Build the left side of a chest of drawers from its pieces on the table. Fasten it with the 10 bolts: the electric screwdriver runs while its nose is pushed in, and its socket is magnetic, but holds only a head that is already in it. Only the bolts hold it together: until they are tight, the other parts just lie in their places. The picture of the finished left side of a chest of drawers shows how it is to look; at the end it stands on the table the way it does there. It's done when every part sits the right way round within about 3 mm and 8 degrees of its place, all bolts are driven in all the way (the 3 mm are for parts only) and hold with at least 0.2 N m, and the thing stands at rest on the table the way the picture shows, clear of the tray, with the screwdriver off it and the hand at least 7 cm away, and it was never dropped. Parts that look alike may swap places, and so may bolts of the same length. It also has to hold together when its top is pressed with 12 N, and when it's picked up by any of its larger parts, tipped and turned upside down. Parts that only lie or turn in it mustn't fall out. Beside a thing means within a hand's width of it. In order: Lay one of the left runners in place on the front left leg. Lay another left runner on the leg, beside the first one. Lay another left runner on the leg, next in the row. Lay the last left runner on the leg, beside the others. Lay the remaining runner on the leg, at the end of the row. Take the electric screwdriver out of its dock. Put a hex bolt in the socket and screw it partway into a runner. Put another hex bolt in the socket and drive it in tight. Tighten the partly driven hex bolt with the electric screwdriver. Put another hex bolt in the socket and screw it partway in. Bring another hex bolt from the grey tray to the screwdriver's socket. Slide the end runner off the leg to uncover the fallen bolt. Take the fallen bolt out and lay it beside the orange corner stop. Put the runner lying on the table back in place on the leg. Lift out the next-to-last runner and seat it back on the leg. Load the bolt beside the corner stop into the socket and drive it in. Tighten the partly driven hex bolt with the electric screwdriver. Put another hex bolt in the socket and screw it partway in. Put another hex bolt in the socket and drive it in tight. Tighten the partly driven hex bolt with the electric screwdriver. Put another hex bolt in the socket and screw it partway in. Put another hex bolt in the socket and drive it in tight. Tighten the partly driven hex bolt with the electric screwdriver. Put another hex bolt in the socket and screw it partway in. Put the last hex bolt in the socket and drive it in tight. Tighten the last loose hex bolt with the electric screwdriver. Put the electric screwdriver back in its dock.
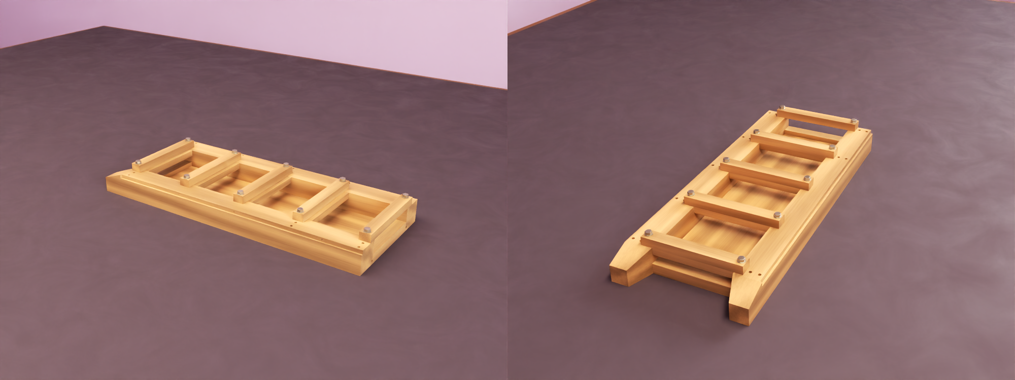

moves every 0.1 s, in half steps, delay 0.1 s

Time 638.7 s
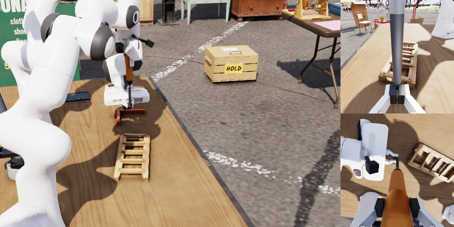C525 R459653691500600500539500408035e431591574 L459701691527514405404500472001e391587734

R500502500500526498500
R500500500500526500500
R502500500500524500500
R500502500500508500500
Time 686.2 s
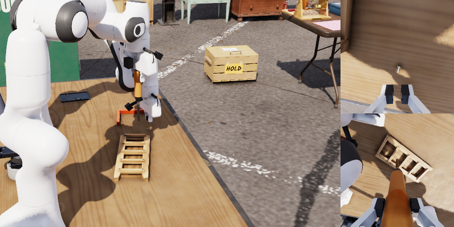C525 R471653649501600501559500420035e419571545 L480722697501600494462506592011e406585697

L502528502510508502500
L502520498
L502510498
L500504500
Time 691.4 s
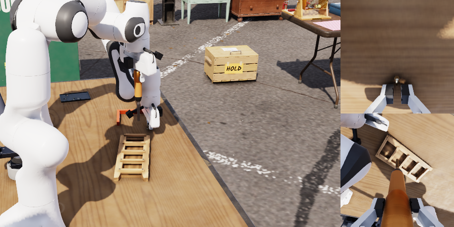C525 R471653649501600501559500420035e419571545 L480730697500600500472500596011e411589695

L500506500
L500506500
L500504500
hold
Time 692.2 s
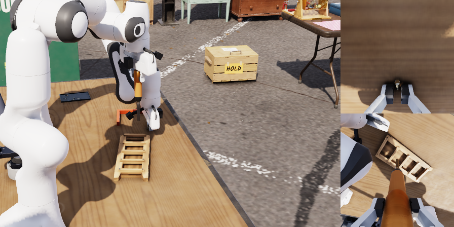C525 R471653649501600501559500420035e419571545 L481731697500600500472500596011e412590696

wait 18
L500500500
L500498500
hold
L500498500
hold
L500502500
L500502500
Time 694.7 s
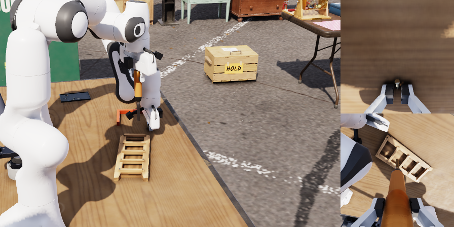C525 R471653649501600501559500420035e419571545 L481731697500600500472500596011e412590696

hold
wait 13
L500500500500500500490
hold
hold
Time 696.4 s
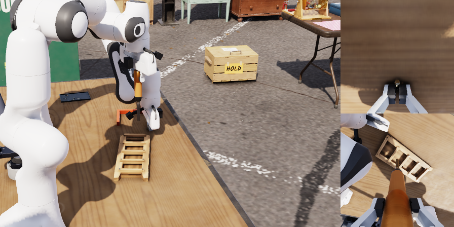C525 R471653649501600501559500419035e419571545 L481731697500600500472500596002e412590696

L500496500
L500490500
L500478500
L500472500
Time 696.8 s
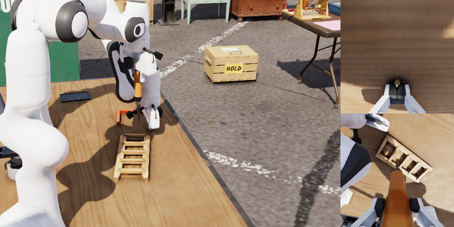C525 R471653649501600501559500420035e419571545 L480729697500600500472500596002e411588696

L502478500
L500492500
hold
hold
hold
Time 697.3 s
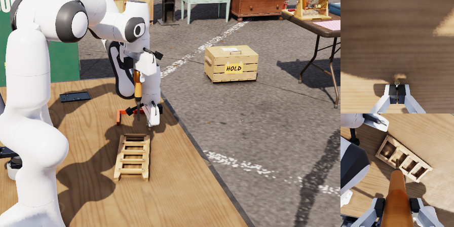C525 R471653649501600501559500420035e419571545 L480726697500600500472500596002e409587696

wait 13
L500498500500498500500
L500492500
L498486500496494499500
L494482499488488498500
L488480498480478496500
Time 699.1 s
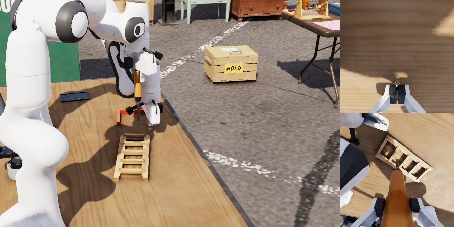C525 R471653649501600501559500420035e419571545 L480724697501600498469502595002e407585697

L484478497473470495500
L480478496466464497500
L478478498459460500500
L478478496457460502500
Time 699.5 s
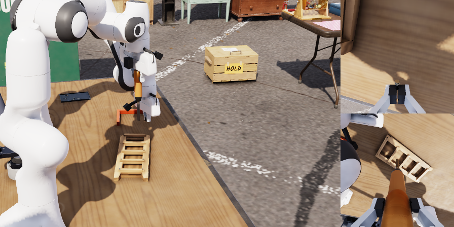C525 R471653649501600501559501419035e419571545 L477719696507597478448522582002e401582706

L478478496456460504500
L478478496456460508500
L480478496455462512500
L480478496453466513500
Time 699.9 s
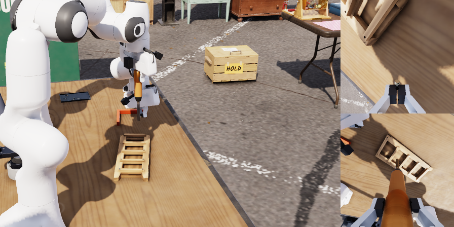C525 R471653649501600501559500420035e419571545 L472715695515586452426542552002e395580713

L480478496452468515500
R499498504500498500500 L478476496452468517500
R495494515500492500500 L478476498451470521500
R490490533500484500500 L478478498451472521500
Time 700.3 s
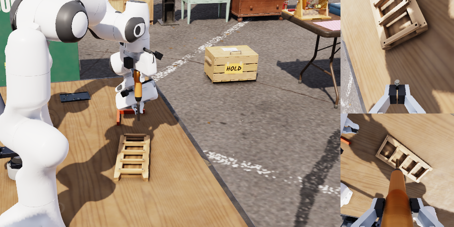C525 R471653650501600501560501420035e419571545 L467710694521568430412544517002e391579718

R487484555500474500500 L478478498449476523500
R484482574500466500500 L478476496448480525500
R477478589500458500500 L478476498448482527500
R473476599500454500500 L478476498450484527500
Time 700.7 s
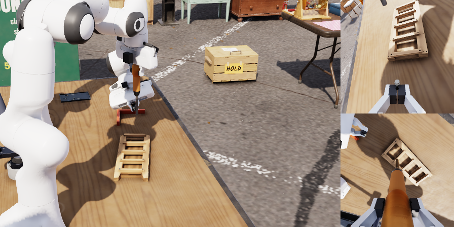C525 R467650663500600501576500435035e424576555 L463705694525543413405528487002e390581725

R472476603500454500500 L480478498454488526500
R475482597502458500500 L485482493459492521500
R478490581502462500500 L490488488468496516500
R482498562502472500500 L492494486479498512500
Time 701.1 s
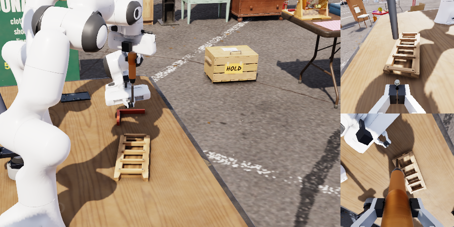C525 R462646684500600501593501464035e429587570 L459701693528520406404505473002e391585732

R486506540502482500500 L496498487489498506500
R492510521500490498500 L500500492
R497510507
R498506502 L500500498
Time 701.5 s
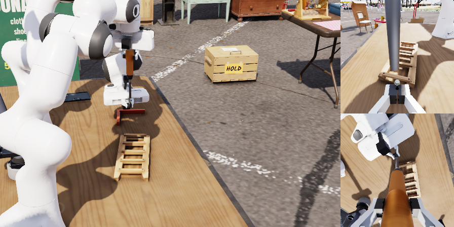C525 R459647691500600501597500477035e430591574 L459701690528514405404499472002e391586733

hold
hold
hold
hold
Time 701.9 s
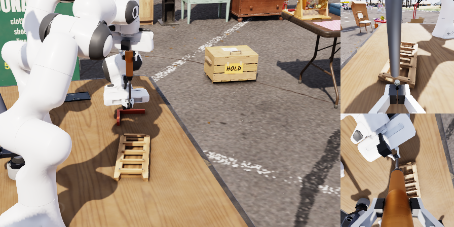C525 R459648691500600501597500476035e430591574 L459701690528514405404499472002e391586733

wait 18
R500504500
R499514496
R497520493
R499516496
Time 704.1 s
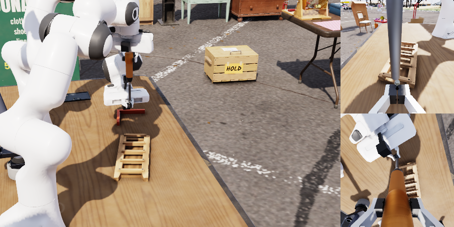C525 R459651690500600501597500476035e430590574 L459701690528514405404499472002e391586733

R498510500
R500506500
R500504500
R500502500
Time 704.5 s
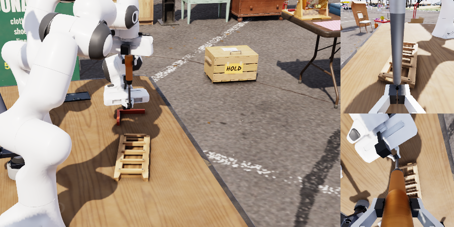C525 R459653690500600501597500476035e430591574 L459701690528514405404499472002e391586733

R500502500
L500498500
R500502500500504500500
R500502500500516500500
R500502500500524500500
R500502500500528498500
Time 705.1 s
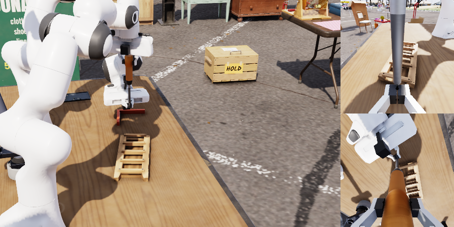C525 R459653690500600501595500469035e430591574 L459701690528514405404499472002e391586733

R500502500500528500500
R500502500500528500500
R500502500500526500500
R498502500500526498500
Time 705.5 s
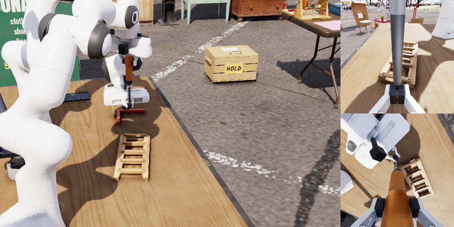C525 R459653690500600501586500449035e429590574 L459701690528514405404499472001e391586733

R500502500500526500500
R502502500500528500500
R500502500500528500500
R500502500500526498500
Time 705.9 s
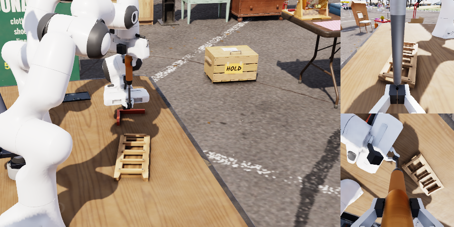C525 R459653690500600501574500432035e428590574 L459701690528514405404499472001e391586733

R500502500500526498500
R502502500500528500500
R500500500500528500500
R500502500500526500500
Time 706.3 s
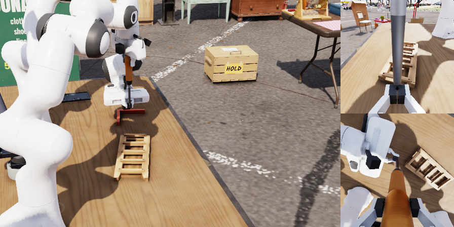C525 R459653690500600500558500418035e428590574 L459701690528514405404499472002e391586733

R500502500500526498500
R500502500500526500500
R500500500500526500500
R500502502500528500500
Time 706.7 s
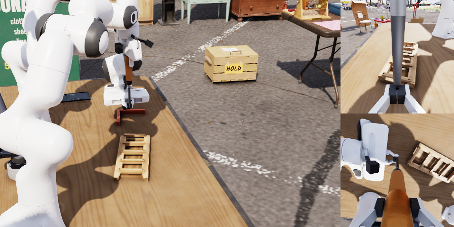C525 R459653690501600500540500409035e427590575 L459701690528514405404499472002e391586733

R500502502500520500500
R500500500500502500500
R500500500500488500500
R500500500500484500500
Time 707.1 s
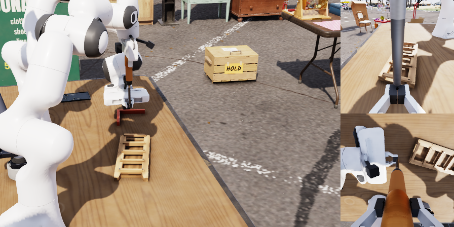C525 R459653690501600500532500405035e427590575 L459701690528514405404499472001e391586733

R500500500500486500500
R500500500502488500500
R500500500500488500500
R500500500500488500500
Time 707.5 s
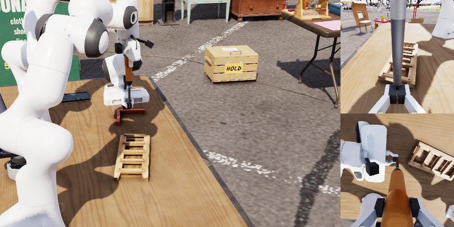C525 R459653690501600500542500409035e427590575 L459701690528514405404499472002e391586733

R500500500500490500500
R502500500500490500500
R500500500500492500500
R500500500
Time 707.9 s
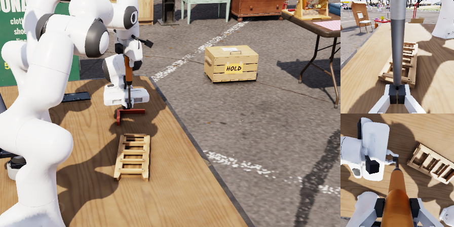C525 R459653690501600500549500413035e428590575 L459701690528514405404499472001e391586733

hold
hold
hold
hold
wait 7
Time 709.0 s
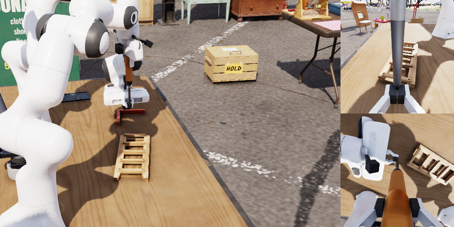C525 R459653690501600500550500413035e427590575 L459701690528514405404499472001e391586733

hold
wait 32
L500500500500500500514
L500500500500500500508
hold
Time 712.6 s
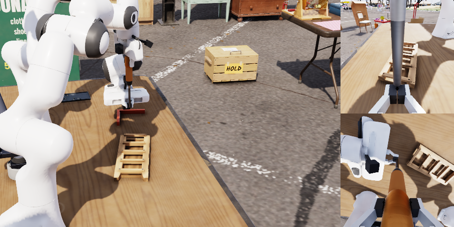C525 R459654690501600500550500413035e427590575 L459701690528514405404499472003e391586733

L499502506
L495502513
L493504527501500504500
R500498498 L488504540505500507500
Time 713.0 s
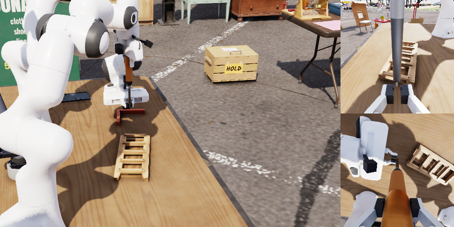C525 R459654690501600500550500413035e427590575 L458701693528515405404498472010e391586734

R500500490 L484506562510498512500
R498504477 L481508580515498517505
R496508458 L479510590518496522500
R495514440 L476512593521494527500
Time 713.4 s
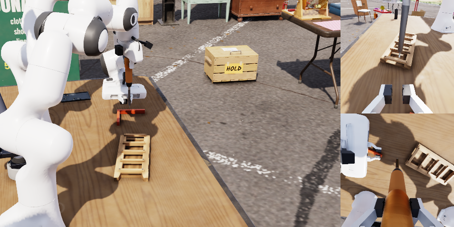C525 R458655686501600501550500413035e426586570 L454703709527527408406489469015e387584733

R497518422 L470516594525492529497
R499522408500500500500 L464518593525492529500
R497522402 L458518590525492527507
R495522399 L454516589525490527500
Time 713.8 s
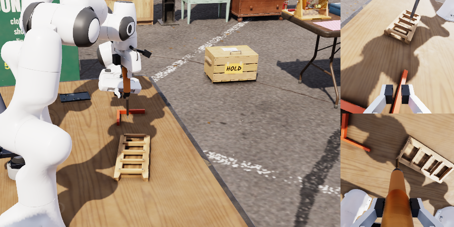C525 R458660667501600502550501413035e422576556 L446706729525548416412476460012e383581731

R495522399 L448516588527488528500
R497522400 L443516585527486528500
R498522404 L438514580527486528500
R498522414 L435514575528486526500
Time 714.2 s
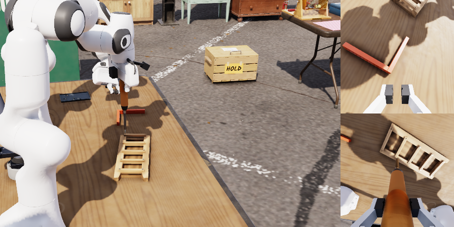C525 R457665646501600502550501413035e414569542 L434709748521567429423467446012e379578728

R498524435 L429516570530484526500
R499526455 L424518567530482526500
R497526475 L418518564530482524500
R498522489 L413520561530482522500
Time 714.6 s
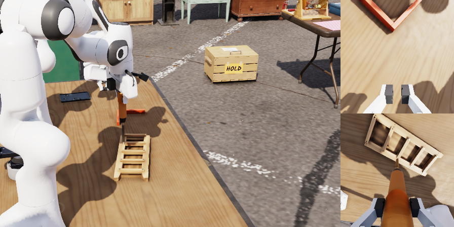C525 R457671635501600501550500413035e411568537 L418713762516584447437468429012e374575726

R498516498 L412520556531480520500
R500510502 L412518552531478520500
L412516546531478520500
L408516541531478518500
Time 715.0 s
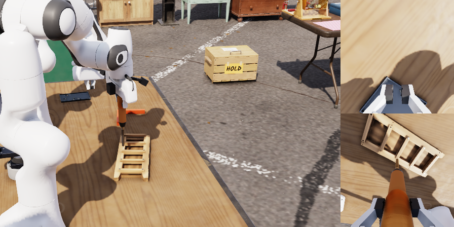C525 R456674635501600501550500413035e412568538 L399716774510594469454477414012e370573724

L406518535531478516500
L407518529531478516500e480498506
L418520523528480514500
L434524516523484508500
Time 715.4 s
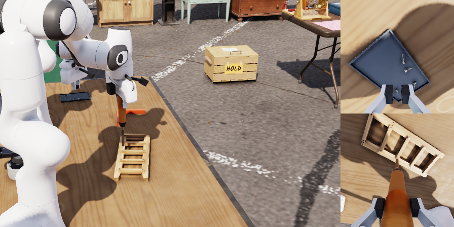C525 R456674635501600501550500413035e412568538 L379720781503600491471492405012e367573725

L453530509517490507500
L471530505511494504500
L485524501506496503500
L494518501
